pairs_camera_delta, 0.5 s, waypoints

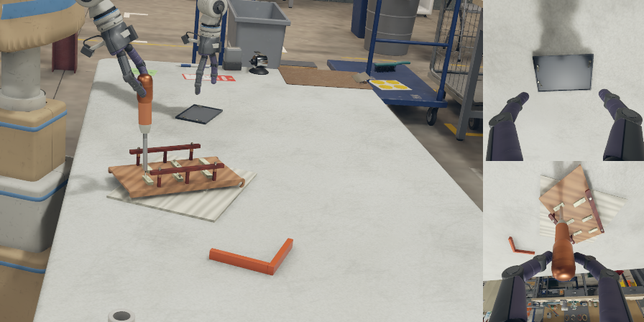R -213 -161 1734, 43 85 29, 13 -38 92, 29, tips 0 -24 145, 0 22 146. L -105 -226 2338, -9 93 36, 32 -31 89, 114, tips 0 66 146, 0 -65 147. Base. Camera 739, 9 -93 -36

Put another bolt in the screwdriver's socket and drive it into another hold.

R: position x=+0 y=+2 z=+0 grip=-15 thumb thumb_x=+0 thumb_y=+24 thumb_z=-10 index index_x=+0 index_y=-33 index_z=-15 | L: position x=+0 y=+0 z=+0 thumb thumb_x=+0 thumb_y=-1 thumb_z=+0 index index_x=+0 index_y=+0 index_z=+0 | base forward=+0 left=+0 turn_left=+0.0
